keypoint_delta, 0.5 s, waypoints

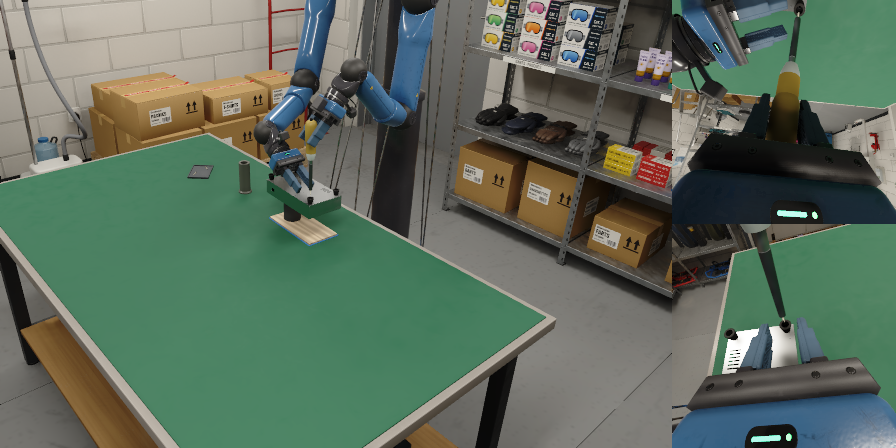R -70 779 1656, 57 48 -67, -77 0 -64, 36. L -56 621 1628, -54 79 -30, 51 2 -86, 39. Base. Camera 965, 2 48 88, 100 -3 0

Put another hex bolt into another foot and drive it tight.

R500500500 L500507500481499533520500466 B500500500
